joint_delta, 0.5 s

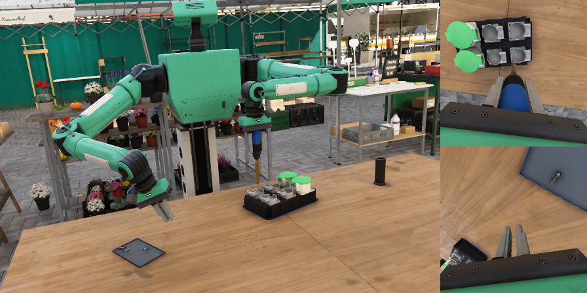R joints 47 54 -59 92 -94 71 55, 591 -293 84, 3 41 -91, -44 -81 -38, 8. L joints 82 32 -88 118 82 -91 86, 471 75 224, 1 0 -100, 0 -100 0, 36. Torso joints 678. Base. Camera 1671 -445 600, -92 29 -27, 32 94 -7

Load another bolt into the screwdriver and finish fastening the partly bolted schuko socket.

R549475455456354601905501 L488500492498484508500464 B500500500
